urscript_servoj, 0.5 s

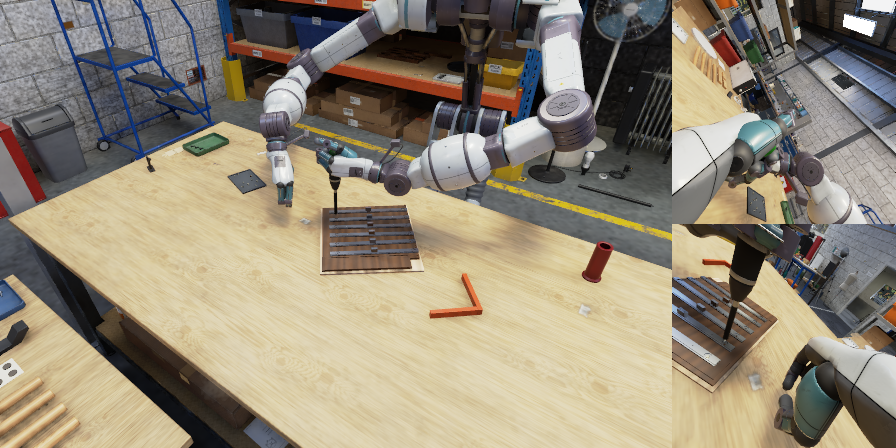R joints 32 58 -27 100 66 -51 -13, 644 -391 60, -1 0 -100, 85 53 -1, 0, tips 24 43 133, 27 73 135, 9 54 93. L joints 87 19 -112 92 -108 -33 -89, 567 -289 248, -45 -88 13, -89 45 0, 0, tips 85 -117 98, 31 -58 98, 7 -52 91. Torso joints 523. Base. Camera 1591 313 844, -70 -39 -60, -47 88 -3
servoj([0.5506, 1.0078, -0.4672, 1.7368, 1.1501, -0.8972, -0.2300]) # right
rq_move(254) # right
set_thumb([0.024, 0.043, 0.133]) # right
set_index([0.027, 0.073, 0.135]) # right
set_middle([0.009, 0.054, 0.093]) # right
servoj([1.5180, 0.3344, -1.9575, 1.6032, -1.8888, -0.5689, -1.5507]) # left
rq_move(255) # left
set_thumb([0.085, -0.117, 0.098]) # left
set_index([0.031, -0.058, 0.098]) # left
set_middle([0.007, -0.052, 0.091]) # left
set_torso([0.523])
set_base([0.000, 0.000, 0.0000])

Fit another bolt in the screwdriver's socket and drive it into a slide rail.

servoj([0.5471, 1.0077, -0.4662, 1.7366, 1.1528, -0.8853, -0.2455]) # right
rq_move(255) # right
servoj([1.5191, 0.3363, -1.9575, 1.6061, -1.8874, -0.5519, -1.5673]) # left
set_thumb([0.083, -0.117, 0.098]) # left
set_index([0.031, -0.058, 0.095]) # left
set_middle([0.007, -0.053, 0.087]) # left
set_base([0.000, 0.000, -0.0001])
